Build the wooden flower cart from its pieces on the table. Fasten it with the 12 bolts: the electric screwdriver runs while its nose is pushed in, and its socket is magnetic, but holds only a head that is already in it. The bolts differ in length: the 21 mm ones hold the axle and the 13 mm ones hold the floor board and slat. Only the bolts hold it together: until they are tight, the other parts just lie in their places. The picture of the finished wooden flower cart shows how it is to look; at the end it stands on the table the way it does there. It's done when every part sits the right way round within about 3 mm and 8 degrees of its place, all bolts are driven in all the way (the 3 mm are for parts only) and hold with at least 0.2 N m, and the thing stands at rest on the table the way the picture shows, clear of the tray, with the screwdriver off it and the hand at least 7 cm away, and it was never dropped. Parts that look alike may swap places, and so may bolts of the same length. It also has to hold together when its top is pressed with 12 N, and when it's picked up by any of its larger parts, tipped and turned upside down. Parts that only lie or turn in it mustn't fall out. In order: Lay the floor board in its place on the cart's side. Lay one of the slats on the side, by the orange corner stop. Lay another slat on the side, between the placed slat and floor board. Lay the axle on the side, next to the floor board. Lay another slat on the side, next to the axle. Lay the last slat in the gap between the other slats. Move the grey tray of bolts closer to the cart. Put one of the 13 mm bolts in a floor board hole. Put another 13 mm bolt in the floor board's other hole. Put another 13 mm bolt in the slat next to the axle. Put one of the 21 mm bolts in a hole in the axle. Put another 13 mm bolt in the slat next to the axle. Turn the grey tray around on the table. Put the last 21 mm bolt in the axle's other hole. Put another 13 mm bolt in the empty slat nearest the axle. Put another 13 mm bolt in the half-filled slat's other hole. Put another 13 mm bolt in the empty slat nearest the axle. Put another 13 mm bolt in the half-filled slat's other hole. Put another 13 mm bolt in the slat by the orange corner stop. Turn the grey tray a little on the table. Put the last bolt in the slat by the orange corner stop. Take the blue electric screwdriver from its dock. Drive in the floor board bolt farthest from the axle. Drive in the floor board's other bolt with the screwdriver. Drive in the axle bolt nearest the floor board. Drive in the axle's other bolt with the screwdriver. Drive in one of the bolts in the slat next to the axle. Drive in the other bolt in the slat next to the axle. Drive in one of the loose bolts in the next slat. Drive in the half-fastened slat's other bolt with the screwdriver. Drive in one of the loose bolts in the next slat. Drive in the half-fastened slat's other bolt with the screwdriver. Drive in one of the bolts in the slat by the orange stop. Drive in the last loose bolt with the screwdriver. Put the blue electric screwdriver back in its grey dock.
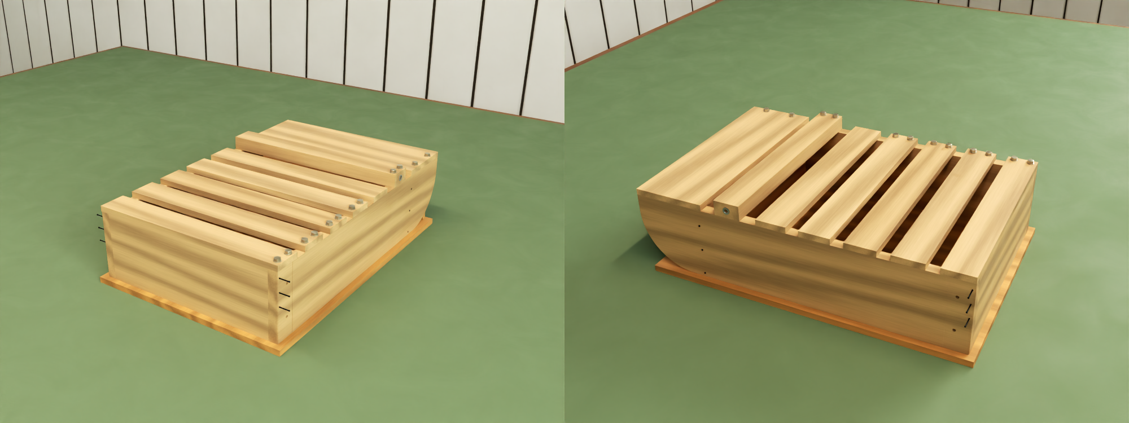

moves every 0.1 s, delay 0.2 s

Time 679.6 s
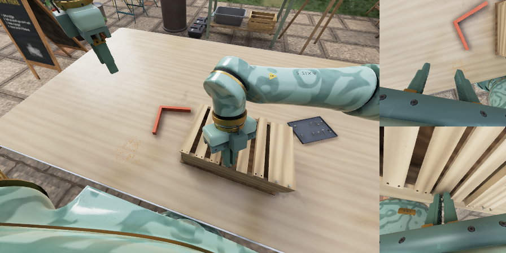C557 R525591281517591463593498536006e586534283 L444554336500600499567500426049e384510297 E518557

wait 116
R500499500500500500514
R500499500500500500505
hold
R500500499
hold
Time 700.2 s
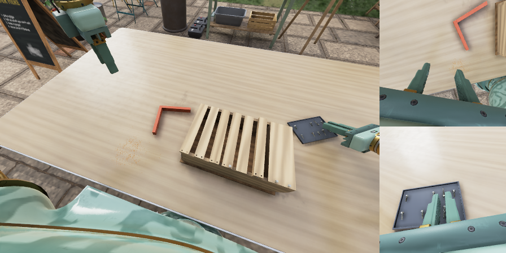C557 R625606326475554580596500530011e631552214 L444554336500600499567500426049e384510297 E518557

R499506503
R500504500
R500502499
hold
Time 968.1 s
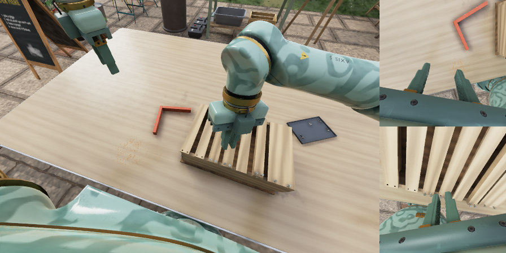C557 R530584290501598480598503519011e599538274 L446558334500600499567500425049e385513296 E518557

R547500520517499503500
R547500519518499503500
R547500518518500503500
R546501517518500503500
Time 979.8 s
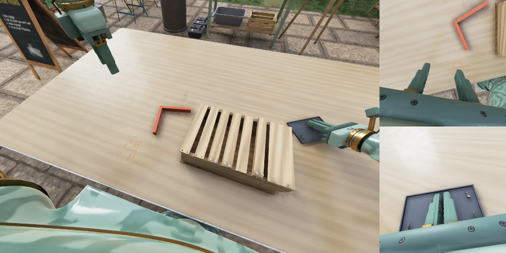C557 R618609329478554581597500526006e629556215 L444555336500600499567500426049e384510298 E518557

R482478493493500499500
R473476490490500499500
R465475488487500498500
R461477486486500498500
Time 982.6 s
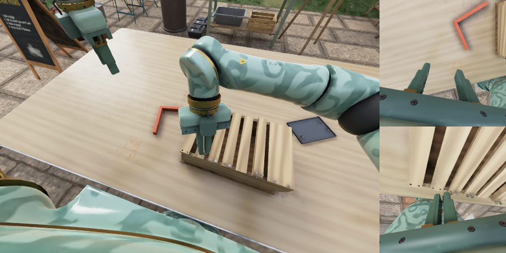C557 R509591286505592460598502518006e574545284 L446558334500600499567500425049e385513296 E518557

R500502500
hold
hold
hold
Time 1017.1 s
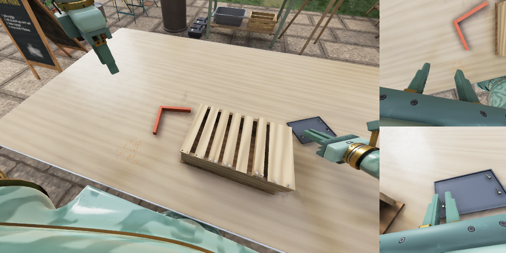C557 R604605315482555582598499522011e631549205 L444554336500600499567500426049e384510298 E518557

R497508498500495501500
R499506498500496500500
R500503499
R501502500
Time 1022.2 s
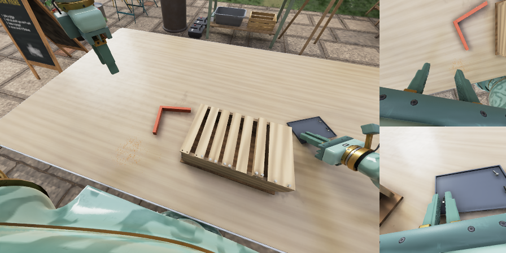C557 R604609315475555580595500530011e632547207 L444554336500600499567500426049e384510298 E518557

R504484488
R503484487
R503488488
R502492491
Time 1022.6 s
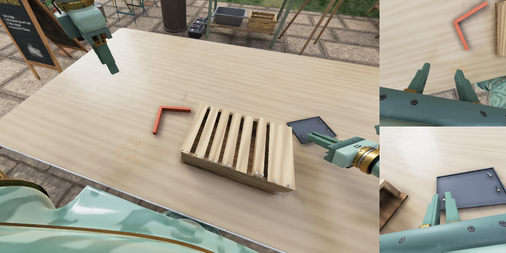C557 R605603310475555580595500530011e632542201 L444554336500600499567500426049e384510298 E518557

hold
hold
hold
hold
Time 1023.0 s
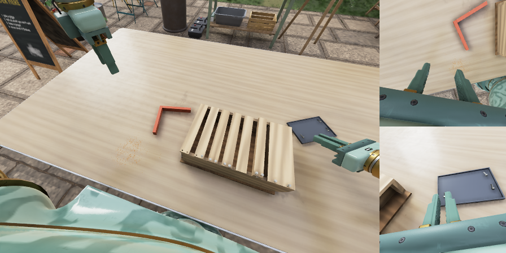C557 R607604306475555580596500529011e633544196 L446558334500600499567500425049e385513296 E518557

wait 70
R500497501500501500500
R500496503
R498499508500503499500
R497503512500504499500
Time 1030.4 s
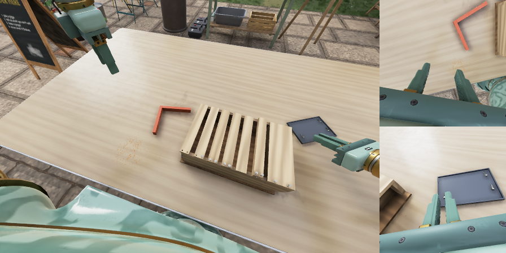C557 R606600309476555580596500529011e632541199 L444554336500600499567500426049e384510298 E518557

R497506513501505500500
R498508511501505500500
R499508507500503500500
R499507503
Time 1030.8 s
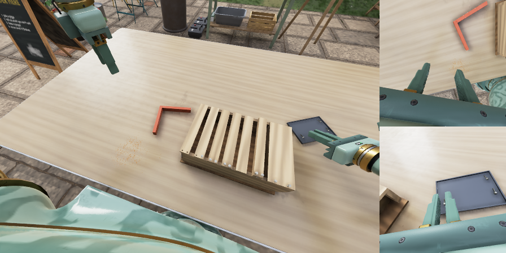C557 R605603314481554582597499523011e632545203 L444554336500600499567500426049e384510298 E518557

R499504501500501500500
hold
hold
hold
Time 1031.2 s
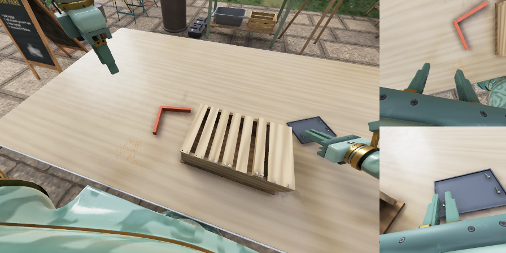C557 R604605315483555582598500521011e631547205 L444554336500600499567500426049e384510298 E518557

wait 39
R500500500
R500502500
R500505500
R499508500500499500500
R499509499
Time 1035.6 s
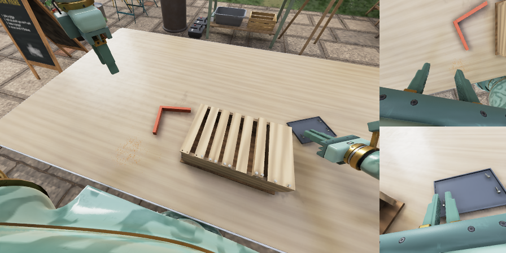C557 R604606315483555582598500521011e631548205 L444554336500600499567500426049e384510298 E518557

R499508500
R500505500
R500502500
R500501499
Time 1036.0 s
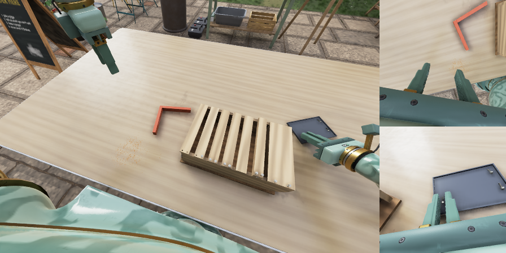C557 R604609315482555582598500522011e631550206 L444554336500600499567500426049e384510298 E518557

hold
hold
R500499500500500500496
hold
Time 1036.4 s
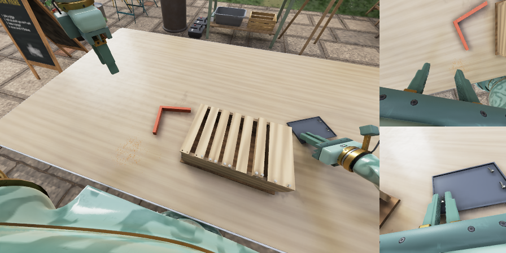C557 R604610315482555582598500522011e631550206 L444554336500600499567500426049e384510298 E518557

R500500499500500500497
hold
hold
hold
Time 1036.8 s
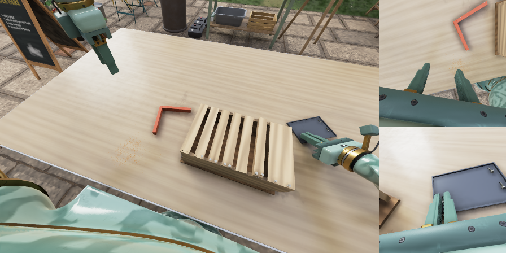C557 R604610315482555582598500522006e631550206 L444554336500600499567500426049e384510298 E518557

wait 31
R500498500
R499495500
R498489502
R497484505498500499500
R493480512495500499500e502491513
R487477519492500498500
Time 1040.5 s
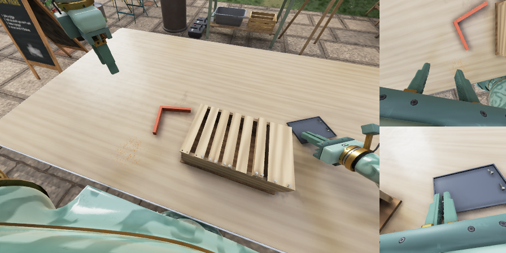C557 R604607316482555582598500522006e631548206 L444554336500600499567500426049e384510298 E518557

R481477524488501497500
R473480527485501496500
R467481527482500496500
R463480523481500496500e488489562
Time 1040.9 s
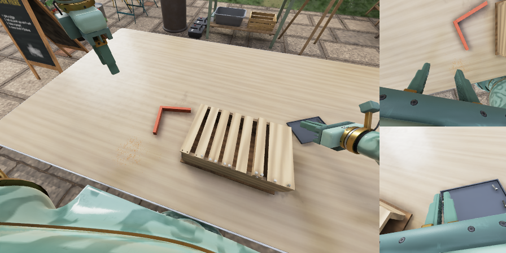C557 R599601322485567573598499521006e632551218 L446558334500600499567500425049e385513296 E518557

R459481516480501495500
R456483509480501495500
R454485502480501495500
R453486497479501495500
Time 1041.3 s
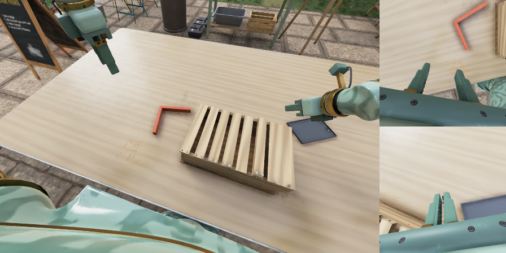C557 R581590333490585552598499521006e624541246 L444555336500600499567500426049e384510298 E518557

R452488491480501495500
R450490486481501495500
R450492481482500495500
R451492478482500496500
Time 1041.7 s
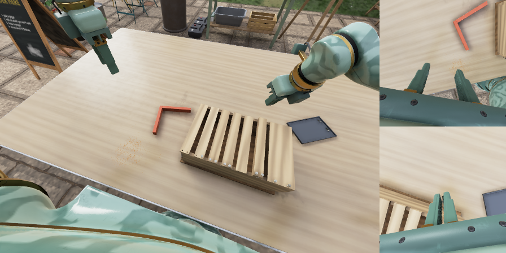C557 R560585331497597525598498520006e610532267 L444555336500600499567500426049e384510298 E518557

R453493475483501496500
R455495472484501497500
R457497470486500497500
R459500469486500497500
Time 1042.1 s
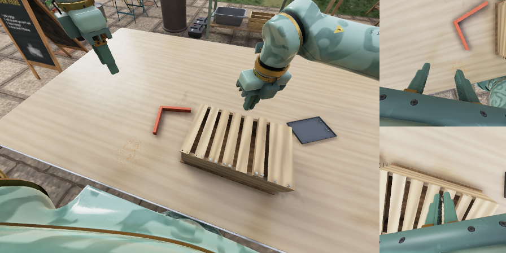C557 R540582321504600499598496520006e593526279 L444555336500600499567500426049e384510298 E518557

R460501467486500497500
R459500465487500497500
R459500463489500498500
R461502463490501498500
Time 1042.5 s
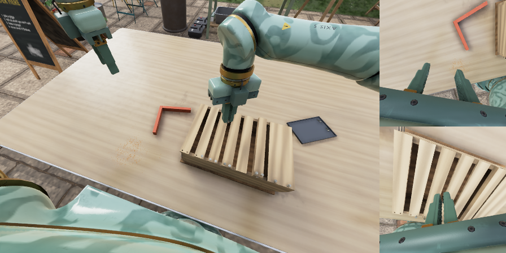C557 R523585306509597478598496520006e580529283 L446558334500600499567500425049e385513296 E518557

R467506467491501498500
R475509473493500499500
R485511482495500500500
R493511491
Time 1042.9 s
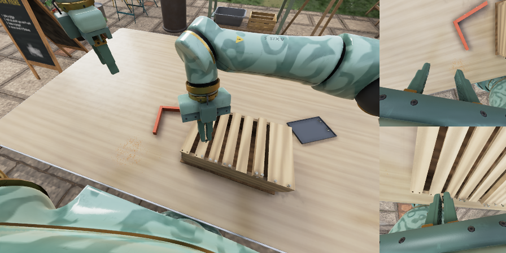C557 R508587291512593465598495520006e569534286 L446558334500600499567500425049e385513296 E518557

R497510497
R499507499
R500504499
R500502500
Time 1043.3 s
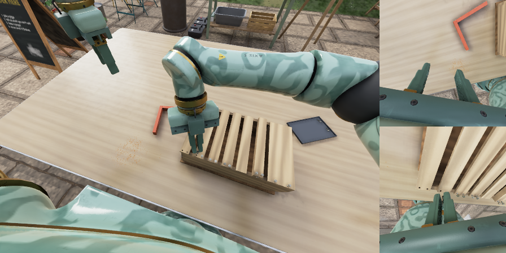C557 R503588290512592462598496521006e566534288 L444555336500600499567500426049e384510298 E518557

hold
hold
hold
hold
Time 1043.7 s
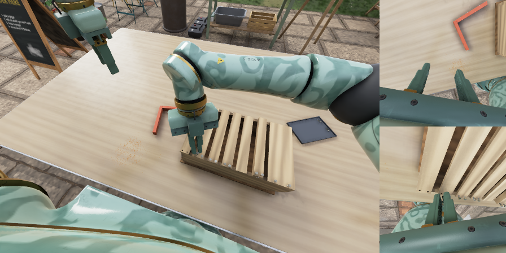C557 R503589290512592462598496520006e566535288 L444555336500600499567500426049e384510298 E518557

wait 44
R499502500
R499504501
R499504500
R500502499
R500501499
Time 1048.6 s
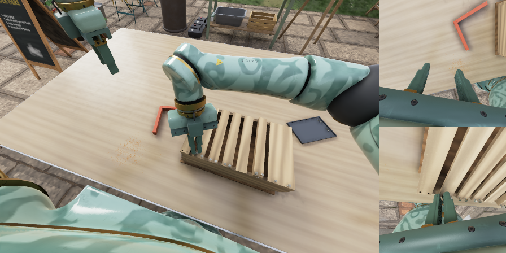C557 R504594288512592462598496520006e567539286 L446558334500600499567500425049e385513296 E518557

R501501499
hold
R501500498
hold
